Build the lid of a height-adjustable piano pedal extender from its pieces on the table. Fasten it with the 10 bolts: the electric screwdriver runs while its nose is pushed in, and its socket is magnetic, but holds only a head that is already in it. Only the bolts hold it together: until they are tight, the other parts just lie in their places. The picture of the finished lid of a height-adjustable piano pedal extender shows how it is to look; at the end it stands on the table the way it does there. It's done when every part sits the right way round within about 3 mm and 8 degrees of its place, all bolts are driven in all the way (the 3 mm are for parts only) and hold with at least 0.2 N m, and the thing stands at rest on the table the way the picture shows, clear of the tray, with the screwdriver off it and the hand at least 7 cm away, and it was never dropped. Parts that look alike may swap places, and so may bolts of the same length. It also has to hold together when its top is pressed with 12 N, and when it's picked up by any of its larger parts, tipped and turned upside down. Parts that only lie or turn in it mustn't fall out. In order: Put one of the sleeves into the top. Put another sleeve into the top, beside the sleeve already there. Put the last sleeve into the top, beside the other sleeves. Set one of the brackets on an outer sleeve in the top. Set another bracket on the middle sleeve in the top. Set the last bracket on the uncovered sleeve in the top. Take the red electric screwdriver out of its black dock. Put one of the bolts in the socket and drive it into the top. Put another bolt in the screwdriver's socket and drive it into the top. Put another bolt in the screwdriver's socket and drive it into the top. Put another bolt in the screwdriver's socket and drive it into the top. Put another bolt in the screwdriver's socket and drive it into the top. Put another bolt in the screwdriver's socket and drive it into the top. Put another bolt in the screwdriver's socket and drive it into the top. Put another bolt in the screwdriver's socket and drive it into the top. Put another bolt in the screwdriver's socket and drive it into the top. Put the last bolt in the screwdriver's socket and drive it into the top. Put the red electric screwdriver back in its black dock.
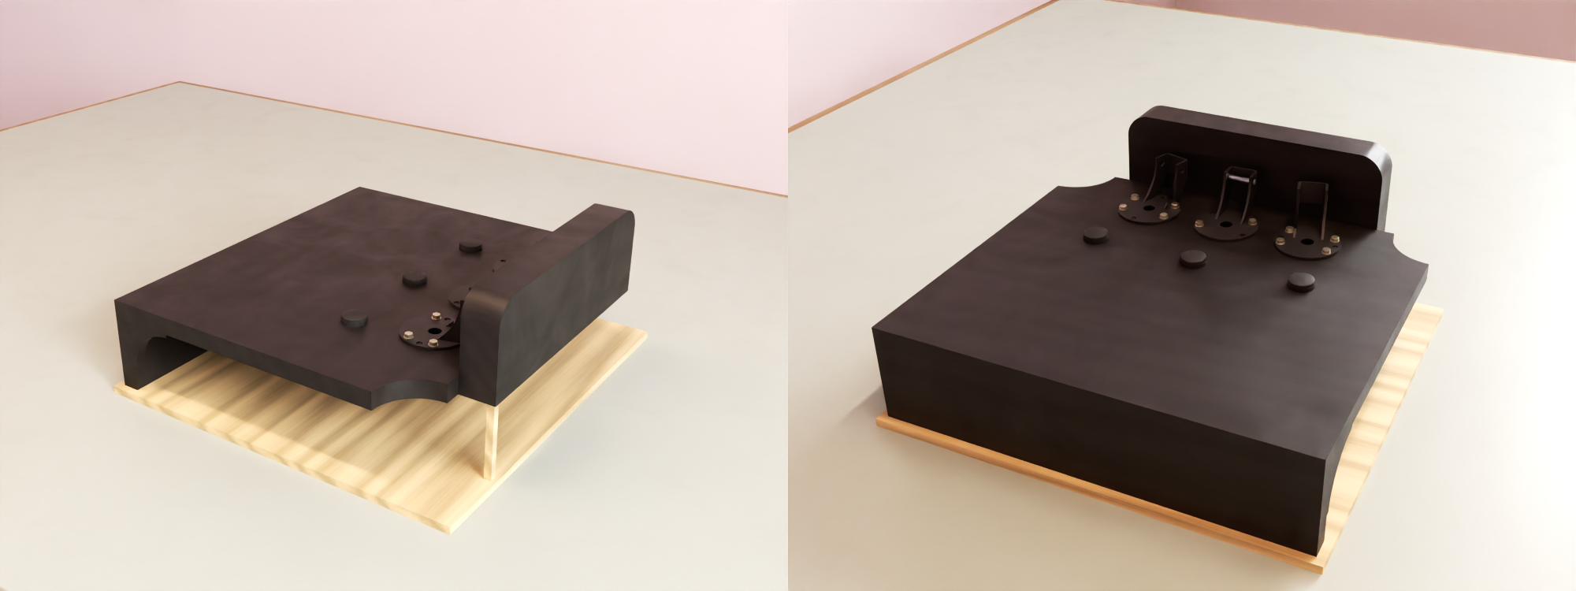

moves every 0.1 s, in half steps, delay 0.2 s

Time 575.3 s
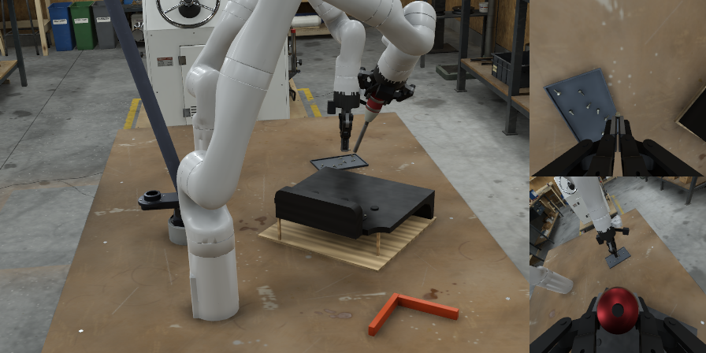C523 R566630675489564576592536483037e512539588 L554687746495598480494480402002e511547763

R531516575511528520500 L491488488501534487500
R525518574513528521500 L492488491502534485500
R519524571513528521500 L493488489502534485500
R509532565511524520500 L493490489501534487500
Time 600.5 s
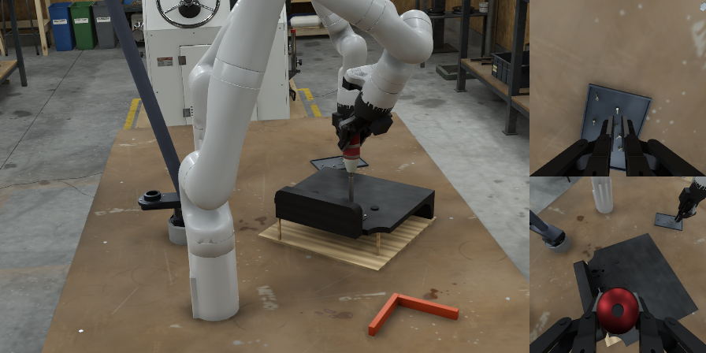C523 R545643632469582549585500553037e505535578 L560697758500600500550500413010e521549749

hold
hold
hold
hold
hold
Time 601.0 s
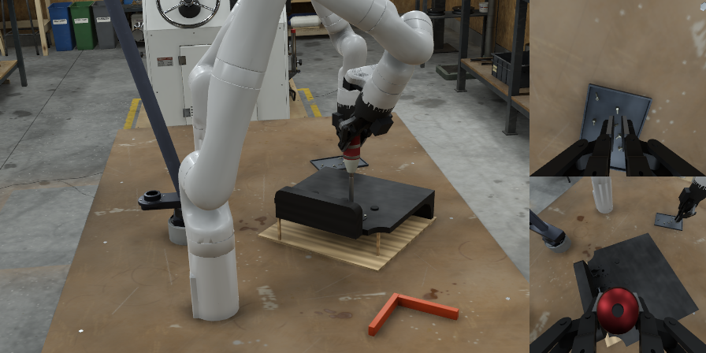C523 R546643632469582549585500553037e506535578 L560697758500600500550500413010e521549749

hold
R502500501
R502502501
R503504499
R501506498
R501508498
R500508500
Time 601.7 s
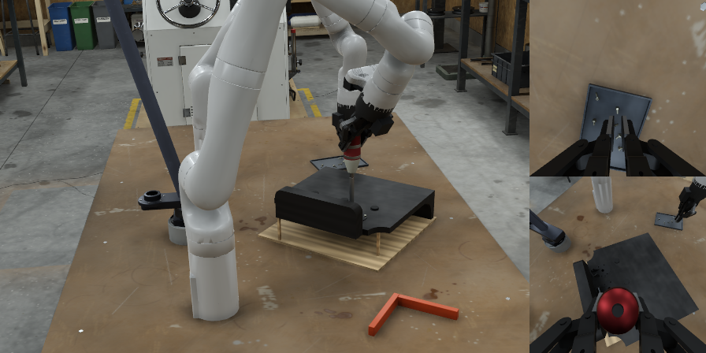C523 R546643632469582549585501553037e506535578 L560697758500600500550500413010e521549749

R500510500
hold
hold
hold
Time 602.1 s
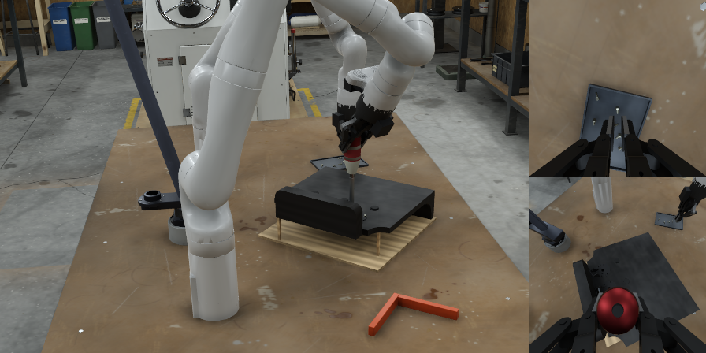C523 R546644632469582549585501553037e506535578 L560697758500600500550500413010e521549749

R500508500
hold
hold
R500508500
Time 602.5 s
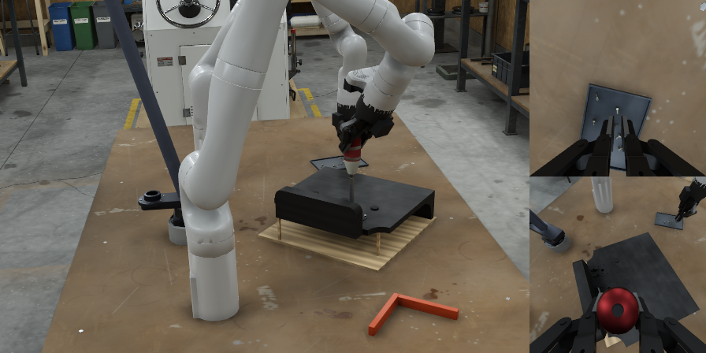C523 R546644632469582549585501553037e506535578 L560697758500600500550500413010e521549749

hold
R497510501
hold
hold
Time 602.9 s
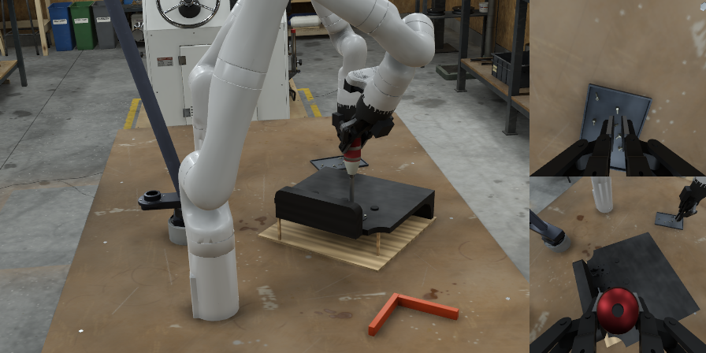C523 R546644632469582549585501553037e507535579 L560697758500600500550500413010e521549749

hold
hold
hold
hold
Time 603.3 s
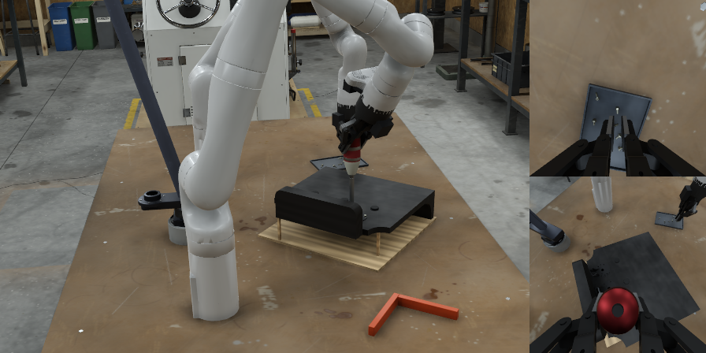C523 R546644632469582549585501553037e506535579 L560697758500600500550500413010e521549749

hold
R500508500
hold
hold
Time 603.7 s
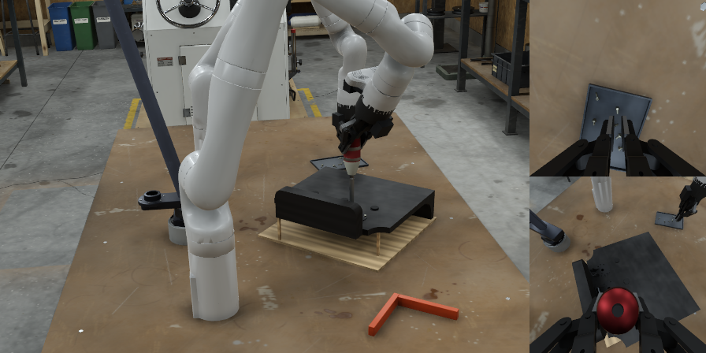C523 R546644632469582549585501553037e506535579 L560697758500600500550500413010e521549749

R501508498
hold
hold
R498508499
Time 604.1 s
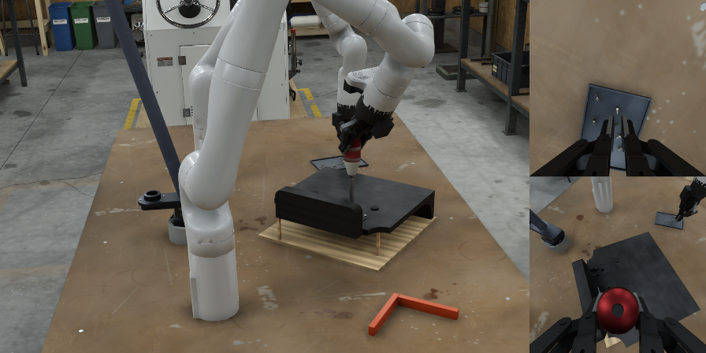C523 R546644632469582549585501553037e507535579 L560697758500600500550500413010e521549749

hold
R498508499
R500510500
hold
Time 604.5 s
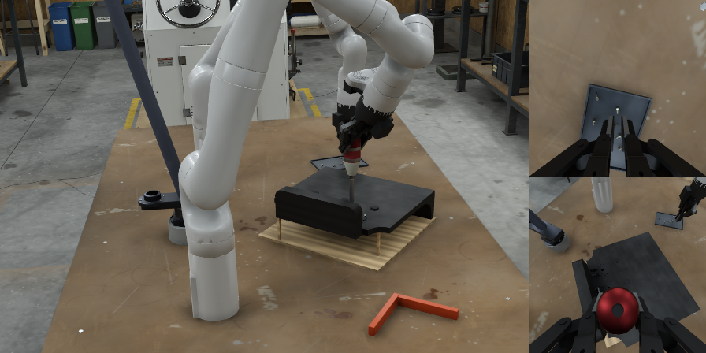C523 R546644632469582549585500553037e507535578 L560697758500600500550500413010e521549749

R500508500
hold
hold
hold
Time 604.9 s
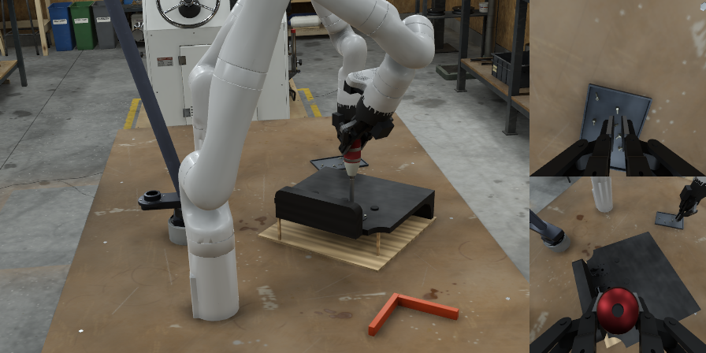C523 R546645632469582549585501553037e507535579 L560697758500600500550500413010e521549749

hold
hold
R498508499
R498510499
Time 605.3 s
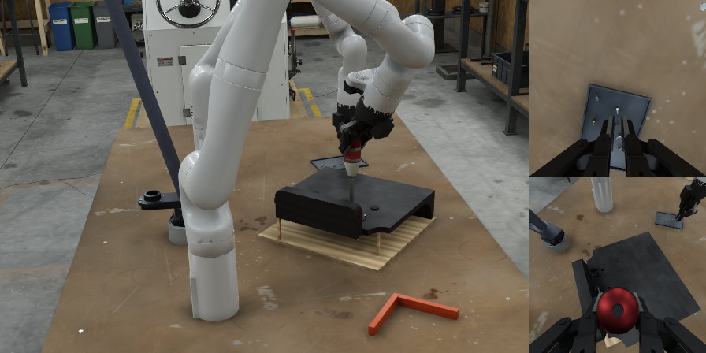C523 R546645632469582549585501553037e507535579 L560697758500600500550500413010e521549749

hold
hold
hold
hold
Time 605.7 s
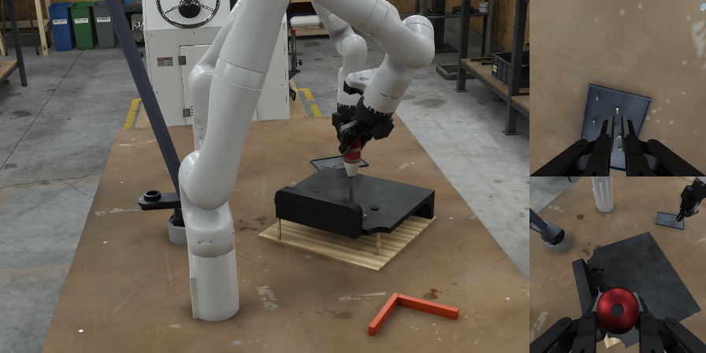C523 R546645632469582549585501553037e507535579 L560697758500600500550500413010e521549749

hold
R500508500
hold
hold
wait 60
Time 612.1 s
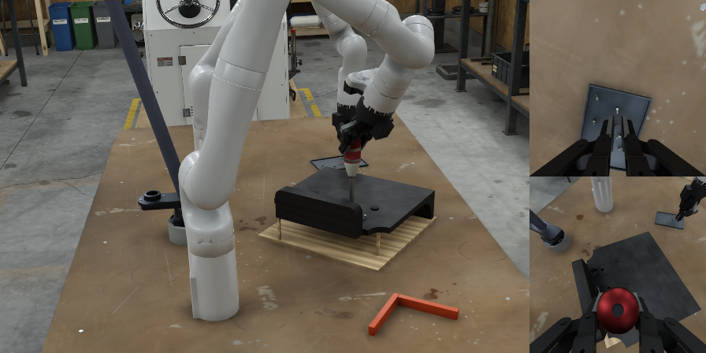C523 R546645632469582549585501553037e507535579 L560697758500600500550500413010e521549749

R500506500 L500502500
L500504500
R500502500 L499508502
R500498500 L499510502
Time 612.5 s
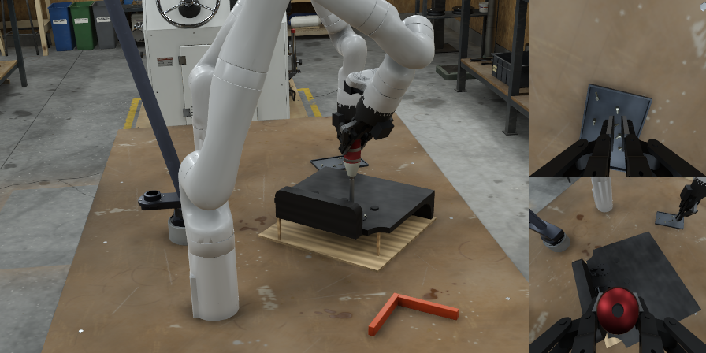C523 R546645632469582549585501553037e507535579 L560697758500600500550500413010e521549749

R498492499 L499512502
R498488499 L500512500
R498482499 L501510498
R499474502 L500508500
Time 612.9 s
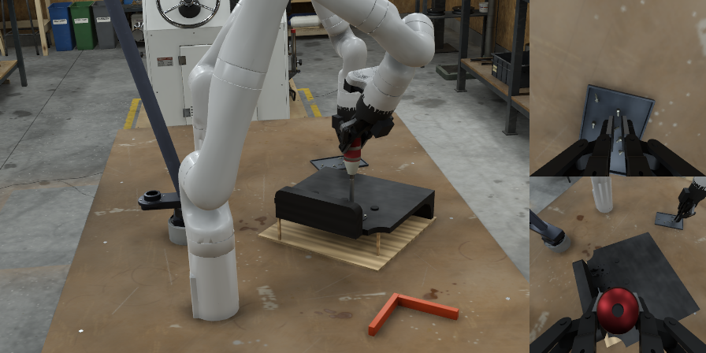C523 R546644632469582549585501553037e506535578 L559699758500600500550500413010e522551750

R500476500 L500506500
R500478500
R501484498 L500504500
hold
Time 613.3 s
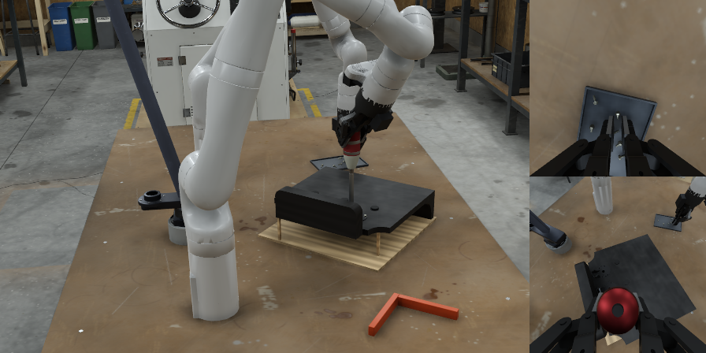C523 R546640632469582549585500553037e504534578 L560701758500600500550500413010e524552750

R502496501
L500504500500500500495
L500504500500500500495
R500498500 L500504500500500500495
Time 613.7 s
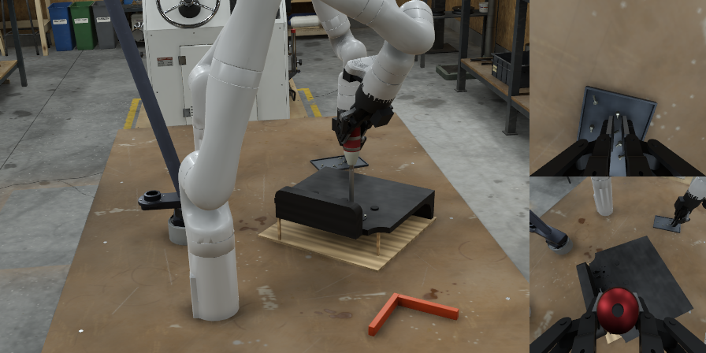C523 R546638632469582549585500553037e503534578 L560701758500600500550500413010e524552750

hold
hold
hold
hold
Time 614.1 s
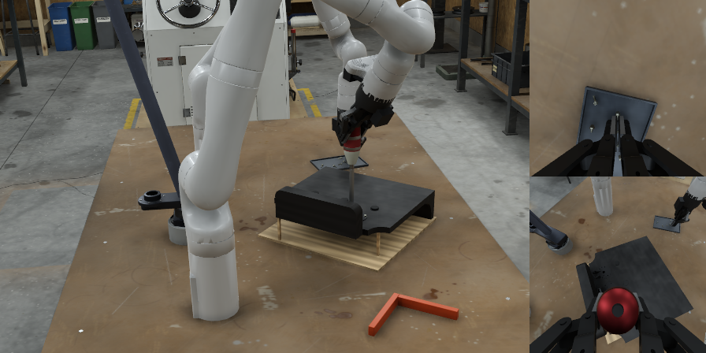C523 R546638632469582549585500553037e503534578 L560701758500600500550500413002e524552750

hold
hold
hold
hold
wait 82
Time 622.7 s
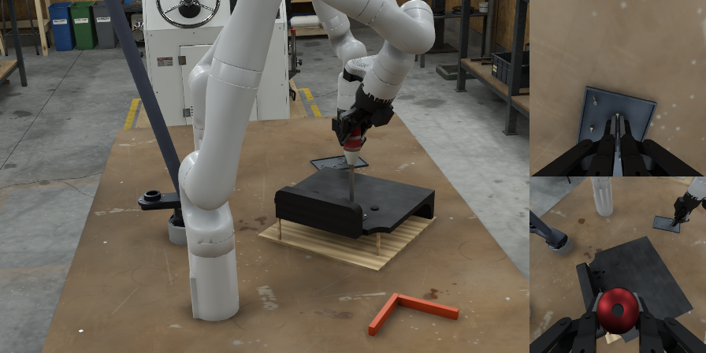C523 R546638632469582549585500553037e503534578 L560701758500600500550500413002e524552750

hold
hold
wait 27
R500492500 L498498499
R500484500500502500500 L498492499
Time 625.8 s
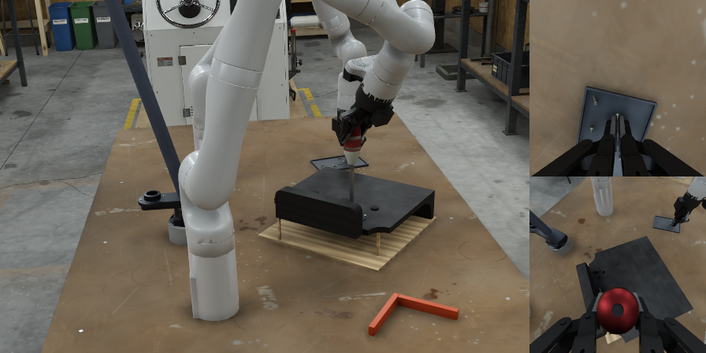C523 R546638632469582549585500553037e503534578 L560701758500600500550500413002e524552750

R505472507501508503500 L498482499499506497500
R511460518501514505500 L501474498496514495500
R518456533504520509500 L498472496494522494500
R526460547506528510500 L494476494492528493500
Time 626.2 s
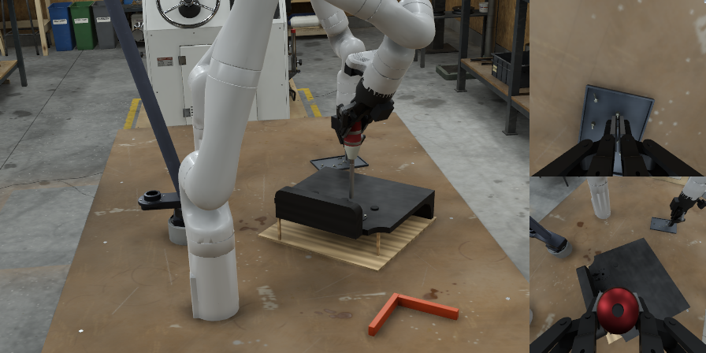C523 R546634633470581550587502549037e502534577 L559699758501600500547499412002e522550750

R534474561506532513500 L492480491490532490500
R540484571507534516500 L493482489490534490500
R541492577509534517500 L490482485491534488500
R542496579509534517500 L490484485491534488500
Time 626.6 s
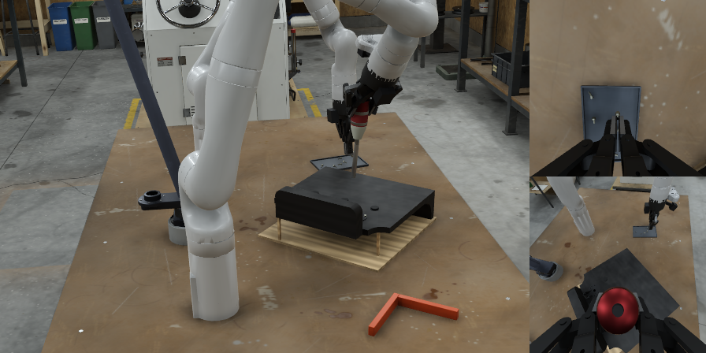C523 R552627644475577559595508530037e502534578 L558694757506600493527492404002e514547757

R541500578509534517500 L487486486491536488500
R539504577510534519500 L488486484492536486500
R538508575510534519500 L488484484493534484500
R536510578510532519500 L487484483493534484500
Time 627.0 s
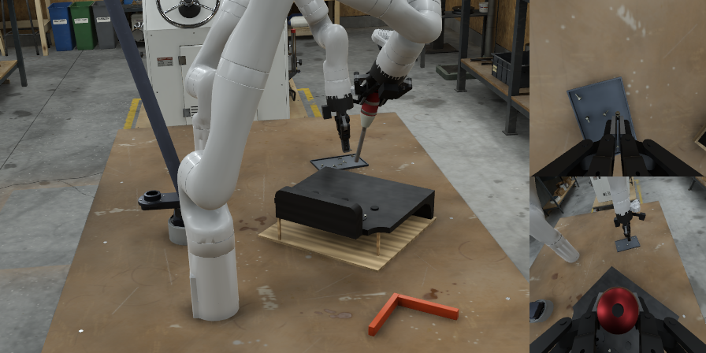C523 R561627661481570569598520507037e508537583 L556690753512598485499485401002e506545766

R532514581511530520500 L489486482493534484500
R530520581513530521500e528520536 L489490480493532484500
R529524579513530521500 L489490480494532483500
R527524573513530521500 L489488482495534481500
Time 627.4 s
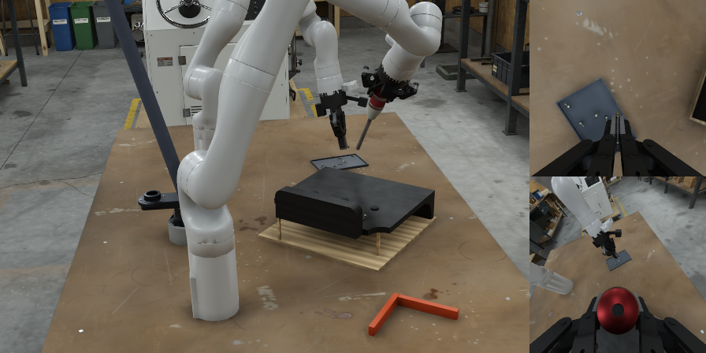C523 R569630678487562577593535487037e515540589 L553687749518596477473482405002e497544775

R524526571512530523500 L489488482495534481500
R518532573514528524500 L492490482495532481500
R512536571515524522500 L493488480497532482500
R505536565513522521500 L494488478498532480500
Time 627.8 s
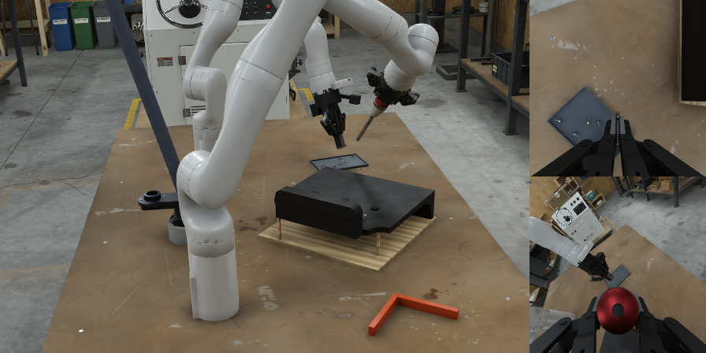C523 R574635694495554584581552472037e521546596 L551684745525592469448485416002e489547785

R495532550510518515500 L498486480498530478500
R487528534506512510500 L500486484498528480500
R488522521504506505500 L504484484498524483500
R490516513 L505486482499518486500
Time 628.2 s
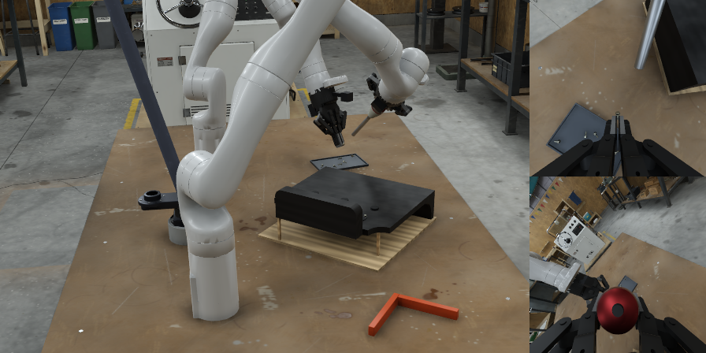C523 R575643706501546589568565466037e527552602 L550681741530587462428494431002e482550794

R494506506 L506488485499512490500
R496502502 L505490491
L505494496
L505496496
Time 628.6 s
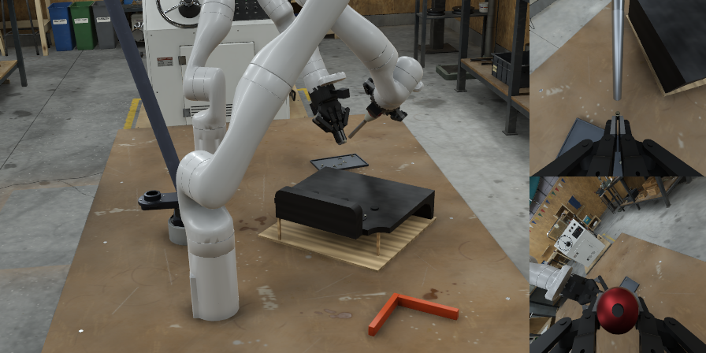C523 R573646709501545589567566466037e529554604 L551679738533584457420500440002e479554799

hold
hold
hold
hold
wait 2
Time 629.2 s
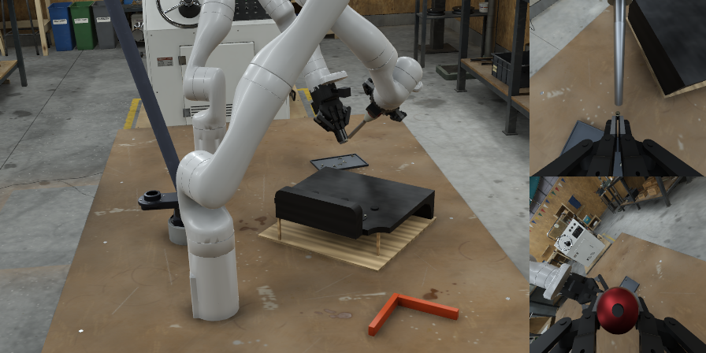C523 R573646709501545589567566466037e529554605 L552678737533584457420500440002e479553799

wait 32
L501498498
hold
L502494497
L501494494
L503494495
L503494495
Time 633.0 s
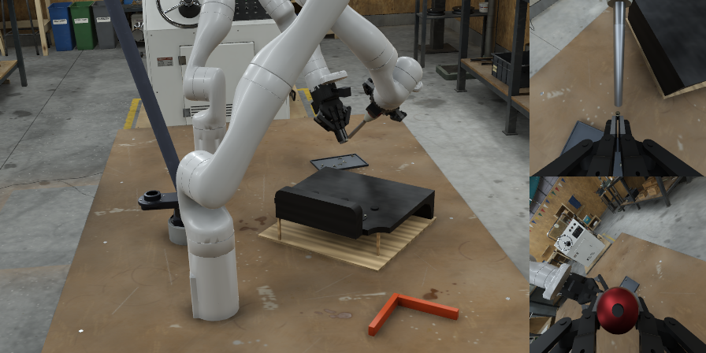C523 R573646709501545589567566466037e529554605 L552677737533584457420500440002e479553799

L505494496
L502496497
L503496499
L503496499
